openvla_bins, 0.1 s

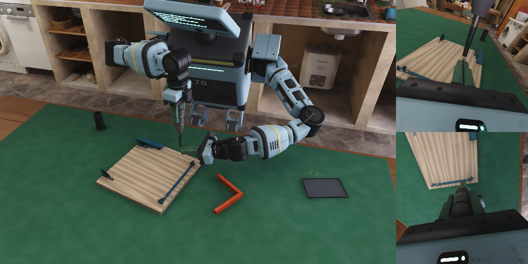R -69 -56 1094, -2 79 61, 43 -55 72, 35. L -51 72 1185, -92 5 38, 28 -59 76, 2. Base. Camera 889, -1 -80 -60

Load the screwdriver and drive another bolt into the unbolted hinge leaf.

129 129 129 128 128 128 58 128 128 128 128 128 128 0 128 128 128
